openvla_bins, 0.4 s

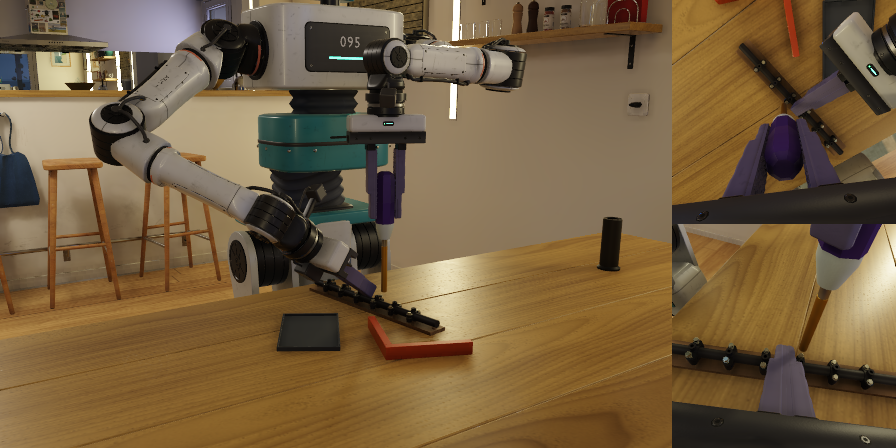R 56 115 1120, 61 48 63, 66 15 -74, 0. L 85 -23 1088, 1 98 20, -99 3 -10, 31. Base. Camera 379, 0 -98 -20

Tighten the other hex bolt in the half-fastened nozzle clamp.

128 128 128 128 128 128 0 125 130 127 128 128 128 0 128 128 128
